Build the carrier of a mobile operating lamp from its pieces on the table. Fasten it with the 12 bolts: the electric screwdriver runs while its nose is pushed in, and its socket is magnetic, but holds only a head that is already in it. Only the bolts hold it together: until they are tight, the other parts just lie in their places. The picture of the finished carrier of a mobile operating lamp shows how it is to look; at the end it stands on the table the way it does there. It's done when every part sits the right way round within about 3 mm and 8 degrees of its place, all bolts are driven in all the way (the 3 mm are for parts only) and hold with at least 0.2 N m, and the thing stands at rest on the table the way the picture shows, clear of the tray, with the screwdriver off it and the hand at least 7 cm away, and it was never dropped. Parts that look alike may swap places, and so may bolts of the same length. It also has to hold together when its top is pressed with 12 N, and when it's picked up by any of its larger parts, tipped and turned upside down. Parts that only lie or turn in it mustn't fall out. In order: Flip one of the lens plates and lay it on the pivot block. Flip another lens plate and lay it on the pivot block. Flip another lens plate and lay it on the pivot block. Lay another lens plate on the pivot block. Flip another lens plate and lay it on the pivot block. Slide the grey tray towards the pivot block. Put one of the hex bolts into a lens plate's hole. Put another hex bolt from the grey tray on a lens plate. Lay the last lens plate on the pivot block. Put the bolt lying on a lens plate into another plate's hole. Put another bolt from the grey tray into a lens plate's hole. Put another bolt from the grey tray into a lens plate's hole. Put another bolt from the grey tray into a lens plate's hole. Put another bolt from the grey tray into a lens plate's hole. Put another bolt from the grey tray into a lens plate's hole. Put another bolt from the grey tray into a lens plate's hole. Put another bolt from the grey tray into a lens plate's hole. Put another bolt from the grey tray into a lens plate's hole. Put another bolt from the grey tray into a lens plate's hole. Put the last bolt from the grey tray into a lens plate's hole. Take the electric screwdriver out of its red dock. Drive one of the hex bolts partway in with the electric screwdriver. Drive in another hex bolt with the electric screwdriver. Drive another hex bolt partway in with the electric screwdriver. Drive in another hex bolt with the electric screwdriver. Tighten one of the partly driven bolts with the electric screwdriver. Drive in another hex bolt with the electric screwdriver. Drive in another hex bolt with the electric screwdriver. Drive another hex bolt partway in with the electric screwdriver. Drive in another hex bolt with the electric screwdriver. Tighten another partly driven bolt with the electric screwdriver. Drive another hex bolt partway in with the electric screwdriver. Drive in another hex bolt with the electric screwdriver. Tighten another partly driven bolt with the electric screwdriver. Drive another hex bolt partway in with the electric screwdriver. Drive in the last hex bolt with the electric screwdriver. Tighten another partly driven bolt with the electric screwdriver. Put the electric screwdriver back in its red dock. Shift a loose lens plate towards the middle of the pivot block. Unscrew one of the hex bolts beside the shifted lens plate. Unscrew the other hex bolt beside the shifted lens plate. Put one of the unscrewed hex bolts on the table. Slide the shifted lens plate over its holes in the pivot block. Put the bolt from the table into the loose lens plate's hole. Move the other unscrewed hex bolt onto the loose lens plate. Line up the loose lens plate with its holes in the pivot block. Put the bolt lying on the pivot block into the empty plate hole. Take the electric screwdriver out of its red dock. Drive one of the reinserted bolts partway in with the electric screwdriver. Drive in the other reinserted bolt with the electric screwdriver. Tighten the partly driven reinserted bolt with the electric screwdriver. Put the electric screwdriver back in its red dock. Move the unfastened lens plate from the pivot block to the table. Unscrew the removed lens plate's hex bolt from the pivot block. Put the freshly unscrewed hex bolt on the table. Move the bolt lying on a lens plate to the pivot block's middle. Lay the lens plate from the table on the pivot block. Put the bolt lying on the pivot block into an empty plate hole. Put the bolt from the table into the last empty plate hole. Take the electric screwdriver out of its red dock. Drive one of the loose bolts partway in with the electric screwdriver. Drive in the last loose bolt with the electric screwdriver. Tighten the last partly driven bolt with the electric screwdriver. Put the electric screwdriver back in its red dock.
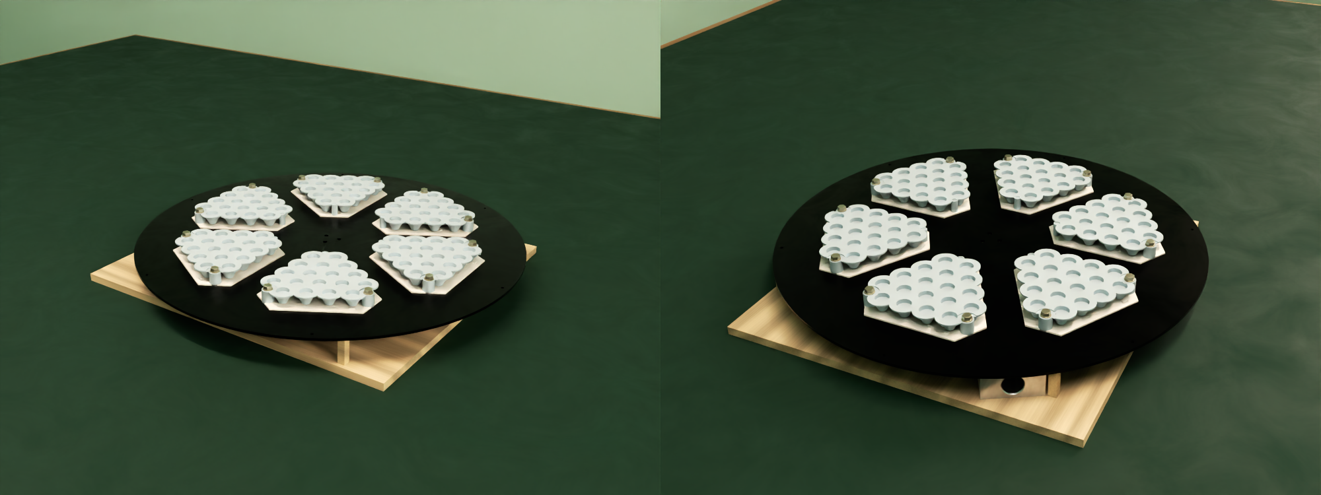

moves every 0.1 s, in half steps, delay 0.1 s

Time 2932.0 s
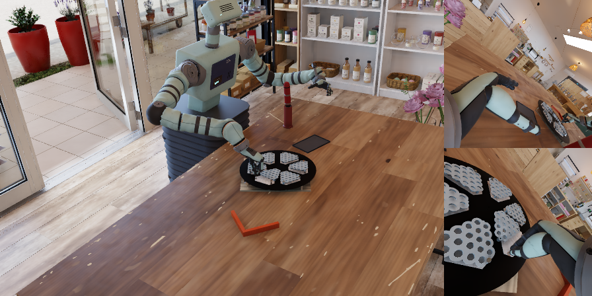C529 R518741630501600499588499453000t511535605i514540604m506537560e426679649 L607717768439503421421490561081t513510603i518412605m504410606e552729853

hold
Rt502504499i500498500m500500501
Rt502507498i501494498
Rt502508497i501493497m500500499
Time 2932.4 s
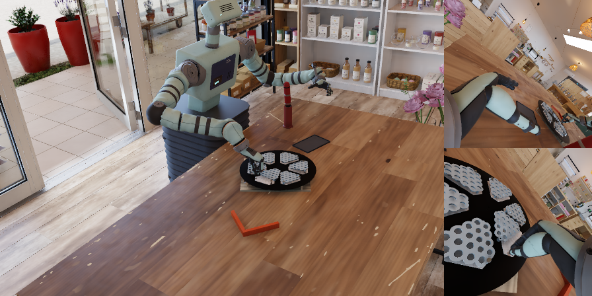C529 R518741630501600499588499453000t511536605i514542605m506536561e426679649 L607717768439503421421490561081t513510603i518412605m504410606e552729853

Rt502509497i501492497m500500497
Rt502508497
Rt503511496i502490496m500500497
Rt503509497i502491497m500500497
